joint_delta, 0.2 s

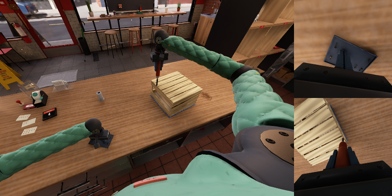R joints 66 57 -58 106 -100 104 -130, 755 -361 1105, 0 0 -100, 9 100 0, 31. L joints 48 48 -83 124 53 -85 56, 520 143 775, 0 0 -100, 34 94 0, 2. Torso joints 762. Base. Head -21 46. Camera 137 -31 1522, 64 -25 -72, -36 -93 0

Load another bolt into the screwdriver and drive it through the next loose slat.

R499500500499503499500490 L500500500499500501500499 B500500500
